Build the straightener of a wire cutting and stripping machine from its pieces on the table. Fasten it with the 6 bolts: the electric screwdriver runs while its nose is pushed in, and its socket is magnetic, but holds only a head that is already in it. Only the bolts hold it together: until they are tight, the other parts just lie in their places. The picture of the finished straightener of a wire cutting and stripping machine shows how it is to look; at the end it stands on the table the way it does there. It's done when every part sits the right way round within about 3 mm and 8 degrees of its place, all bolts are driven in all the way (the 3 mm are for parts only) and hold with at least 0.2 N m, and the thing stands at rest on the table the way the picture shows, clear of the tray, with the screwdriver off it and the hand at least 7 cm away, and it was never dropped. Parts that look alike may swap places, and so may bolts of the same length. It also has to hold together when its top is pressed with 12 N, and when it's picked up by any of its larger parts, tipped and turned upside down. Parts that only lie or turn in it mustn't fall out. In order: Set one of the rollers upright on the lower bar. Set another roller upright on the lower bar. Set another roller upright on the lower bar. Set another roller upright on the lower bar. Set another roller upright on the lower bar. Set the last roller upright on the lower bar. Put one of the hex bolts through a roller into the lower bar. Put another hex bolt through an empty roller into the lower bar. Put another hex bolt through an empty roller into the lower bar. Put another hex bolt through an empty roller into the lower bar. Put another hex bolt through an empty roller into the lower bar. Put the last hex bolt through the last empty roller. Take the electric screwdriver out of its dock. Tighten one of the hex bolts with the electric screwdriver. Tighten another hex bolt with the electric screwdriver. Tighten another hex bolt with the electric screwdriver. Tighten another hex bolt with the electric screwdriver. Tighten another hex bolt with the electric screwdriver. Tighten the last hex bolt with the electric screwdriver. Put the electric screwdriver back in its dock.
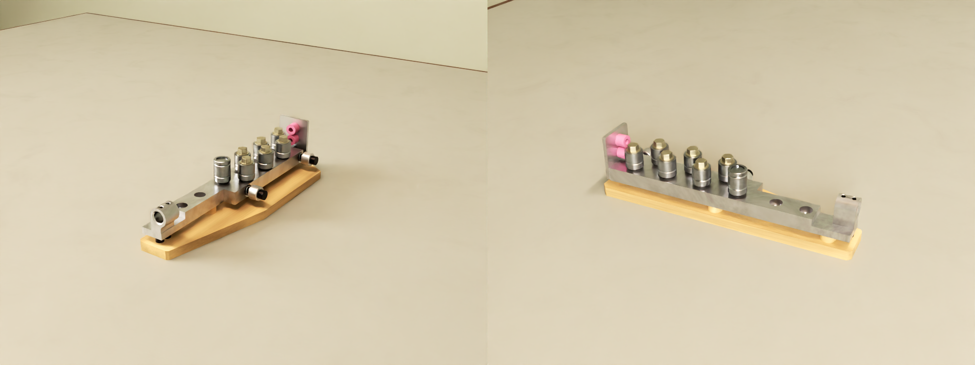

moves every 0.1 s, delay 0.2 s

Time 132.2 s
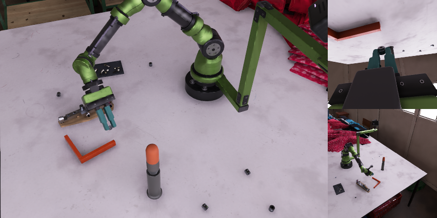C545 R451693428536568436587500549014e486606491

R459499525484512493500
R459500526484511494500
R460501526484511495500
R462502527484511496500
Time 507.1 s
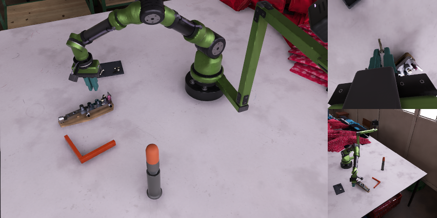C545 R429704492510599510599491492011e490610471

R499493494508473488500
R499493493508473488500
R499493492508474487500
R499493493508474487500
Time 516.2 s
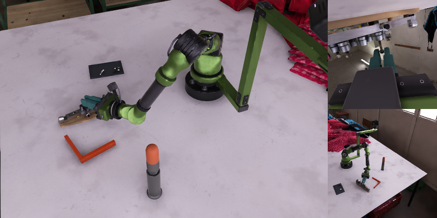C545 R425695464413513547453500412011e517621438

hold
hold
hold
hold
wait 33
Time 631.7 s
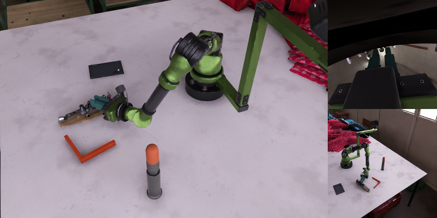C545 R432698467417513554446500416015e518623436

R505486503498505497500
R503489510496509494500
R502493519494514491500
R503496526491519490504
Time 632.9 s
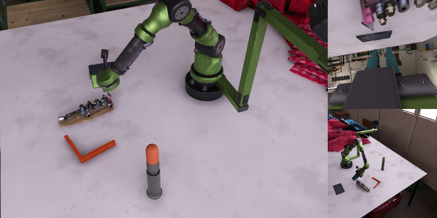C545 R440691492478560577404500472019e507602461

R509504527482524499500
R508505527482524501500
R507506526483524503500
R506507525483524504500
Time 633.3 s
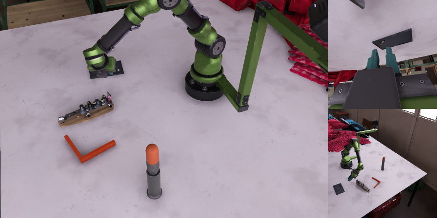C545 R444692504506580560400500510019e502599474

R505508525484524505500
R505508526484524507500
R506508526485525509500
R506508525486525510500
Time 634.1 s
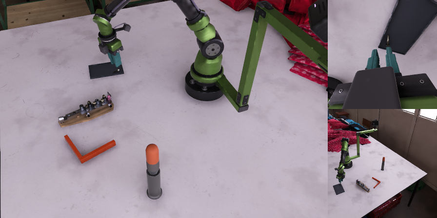C545 R449699526509599509433500574019e500594498

R502510507497507505500
R501510504499503503500
R500509501
R500506500
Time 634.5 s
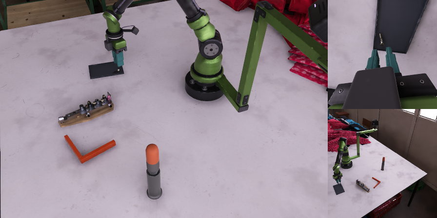C545 R451704531500600500446500584019e501593504

R500503500
hold
hold
hold
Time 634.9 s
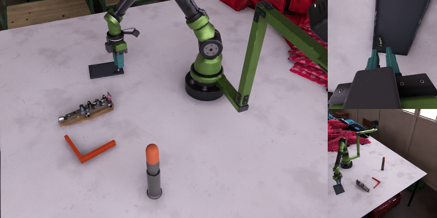C545 R450706531500600500446499584019e500594504

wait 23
R500501500
R501504500
R501508501
R501511501
R501512500
R501509500
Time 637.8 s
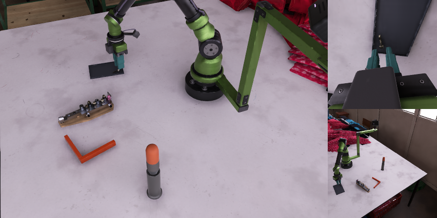C545 R451708532500600500446499584019e499595505

R500505500499500500500
hold
hold
R500500500500500500497
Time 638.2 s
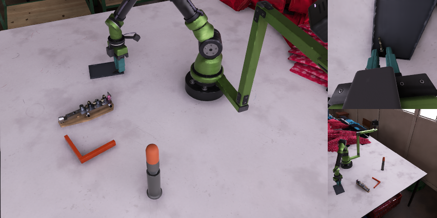C545 R451712532500600500446500584019e497597506

hold
hold
R500500500500500500497
R500500500500500500497
hold
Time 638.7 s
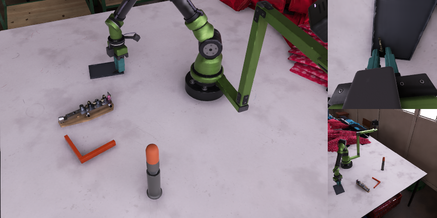C545 R451712532500600500446500584015e497597506

R500500500500500500497
hold
R500500500500500500497
hold
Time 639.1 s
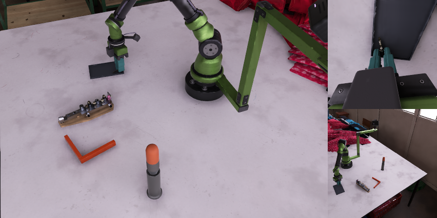C545 R451712532500600500446500584011e497597506

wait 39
R500498500
R500495500
R500490500
R499486499501501499500
R498484496502505497500
R497484492503508494500
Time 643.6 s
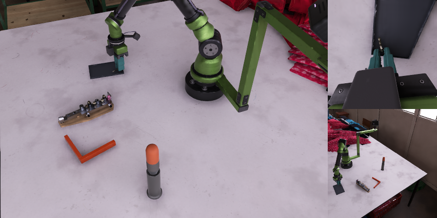C545 R451709532500600500446500584011e498596505

R495484486505513491500
R494483481506518487500
R494484478506522483500
R494485476505524481500
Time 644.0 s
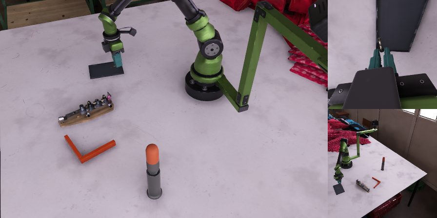C545 R449701527511599504460500592011e497596498

R494487474504525480500
R494488473502525480500
R494489473500525480500
R493490473498525480500
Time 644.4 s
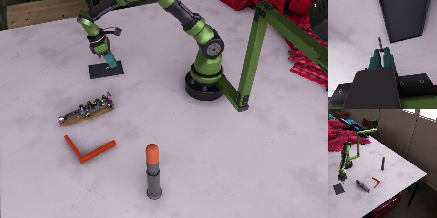C545 R447695518537593503491500600011e489603493

R493491473495526481500
R493492472493526481500
R493492471491525482500
R492492471490525482500
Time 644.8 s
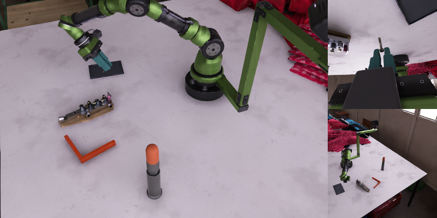C545 R443691506560578482529500596011e478616495

R491493471489526483500e491517525
R491494470487526485500e495511524
R492495469485525486500e498506518
R492497469484525487500e499503511
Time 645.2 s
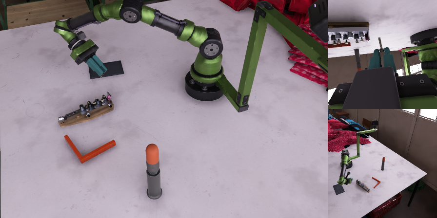C545 R439687492563553444566500575011e472626506

R492499470484524489500e500500504
R493500471485523491500
R495503476488519494500
R496506483491513496500
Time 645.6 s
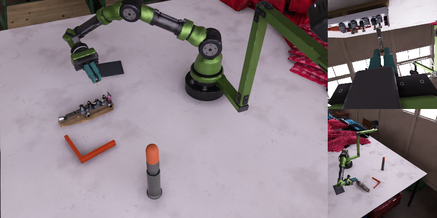C545 R435686479544526414589501546011e472627508

R498510491495508498500
R499513496
R500512499499501500500
R500509499
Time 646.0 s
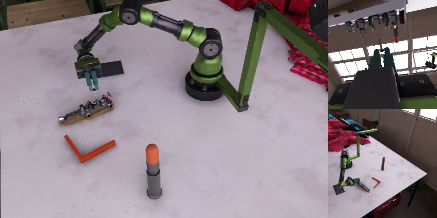C545 R434689472530514406595500530011e471629505

R500505500
hold
hold
hold
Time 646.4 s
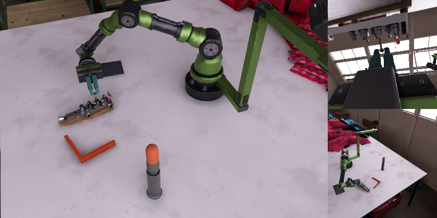C545 R434693472529513405596500529011e470631505

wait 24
R500501499
R501502499
hold
R500502500
R500503500
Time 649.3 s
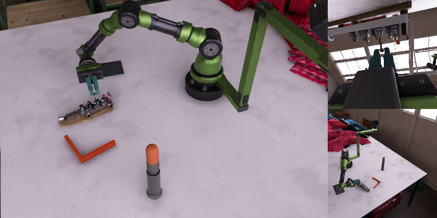C545 R434693472529513405596500529011e470632505

R500503500
R500503500
hold
hold
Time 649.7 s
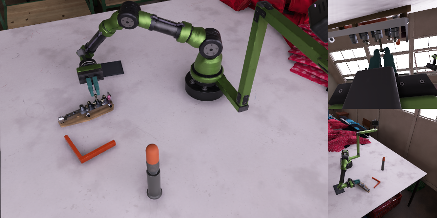C545 R434694472529513405596500529011e469632505

R500500500
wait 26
R500501500
R501502499
R501504499
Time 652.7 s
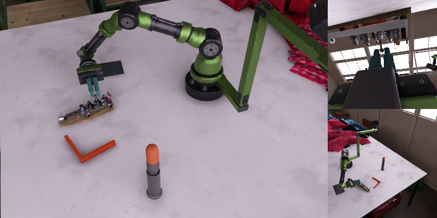C545 R434695472529513405596500529011e469633505

R500506499
R500507500
R500506500
R500505500
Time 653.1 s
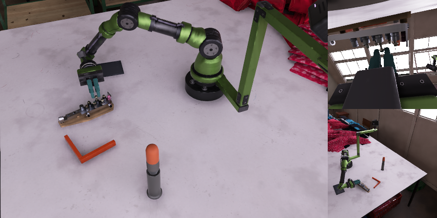C545 R434696471529513405596500529011e469634505

R500504500
hold
R500501500
hold
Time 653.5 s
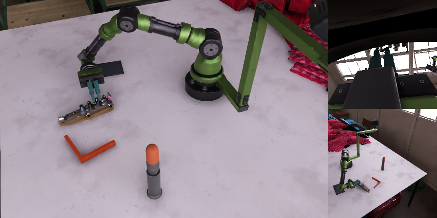C545 R434699471529513405596500529011e468636505

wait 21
R500501500500501501505
R500501500500501501504
R500501500500500500500
hold
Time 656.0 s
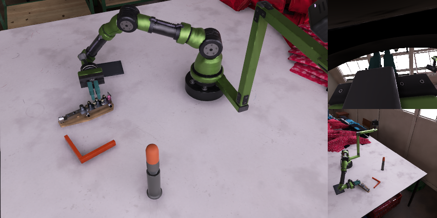C545 R434699471528513405596501529011e468636505

hold
hold
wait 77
R500498500
R500496501
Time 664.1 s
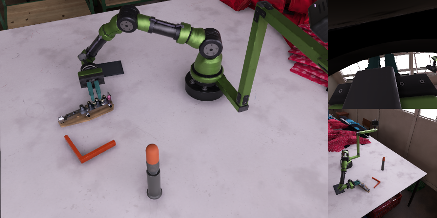C545 R434699471529513405596500529015e468636505

R499492503
R497486506
R497481507501499500500
R499479504502497501500
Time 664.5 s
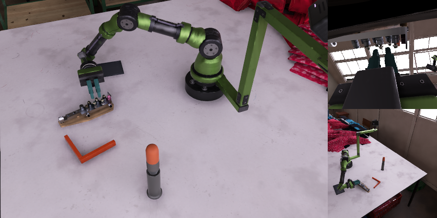C545 R434696472529513405596500529015e469634506

R503479497503494502500
R507480488506489503500
R511480479509483504500
R515479472512478506500
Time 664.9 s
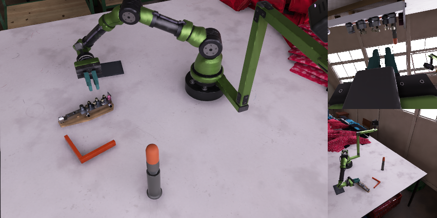C545 R435687473535517408594501535015e471629506

R518479468513475508540
R520478467512473510540
R521478467511473511540
R520479466510473512540
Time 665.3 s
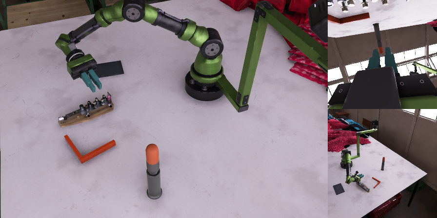C545 R441678460560537429576500565015e475621497

R520481465508474513531
R520482466507474514500
R520483466505474515500
R520484466504474515500
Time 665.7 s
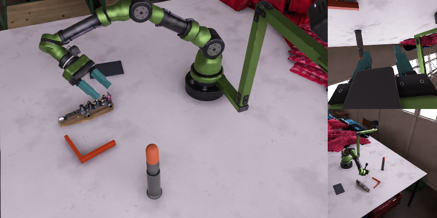C545 R450669445573558464544500590056e480615485

R520485465503474515500
R520486465501473516500
R521486466499473516500
R521486465498474515500
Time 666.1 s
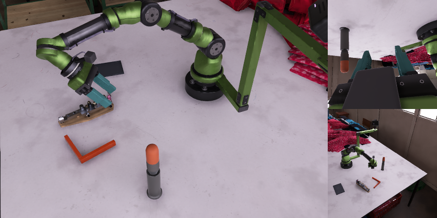C545 R458662430565576496506500600056e486613474

R521487463496474515500
R521488461495474515500
R521488460493474515500
R522490459492474513500
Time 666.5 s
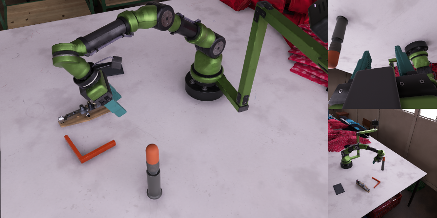C545 R467657414543589515466501594056e495611462

R524491459490474512500
R526492459489474512500
R527493460489475510500
R526496463489477508500
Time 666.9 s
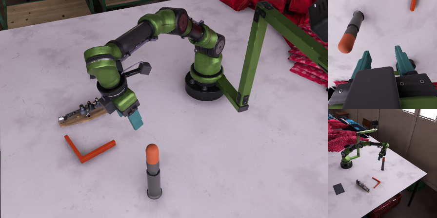C545 R477652396517597515432501573056e505610453

R522502470490481506500
R517509478492486504500
R511517486495491503500
R506523493497496501500
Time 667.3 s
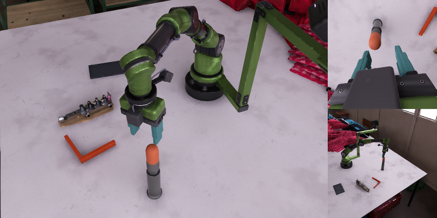C545 R488653380502600503411500546056e513607451

R502525497
R499523499
R499518500
R500512500
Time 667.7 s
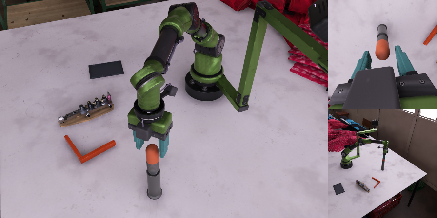C545 R489662378500600500409500542056e513606452

R501507500
hold
hold
hold
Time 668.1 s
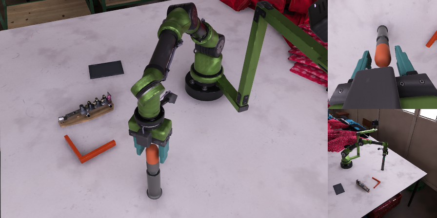C545 R489666378501600500409501542056e512607452

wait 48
R500502500
R500506501
R500511501
R500517500
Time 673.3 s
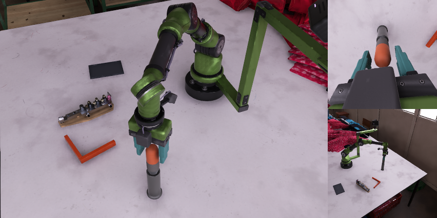C545 R489666378501600500409501542056e512607452

R500520500
R500518501
R500514501500500501500
R500509500
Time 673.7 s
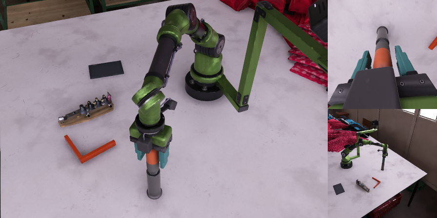C545 R489673378501600500409501542056e511607452

R500504500
R500502500
hold
hold
